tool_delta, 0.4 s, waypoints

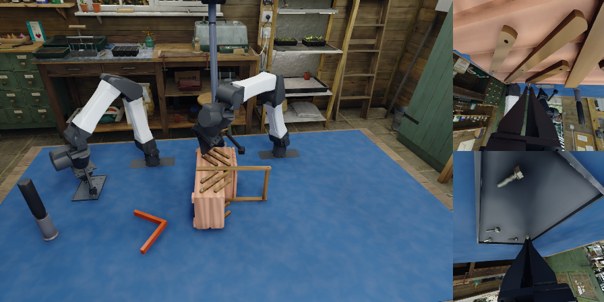R -562 728 866, -44 79 42, -69 0 -72, 1. L -69 566 845, -60 77 23, -36 0 -93, 6. Camera 744, 1 55 83, 100 -2 0

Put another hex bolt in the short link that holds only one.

R489515460493502500499 L501500501500500500494
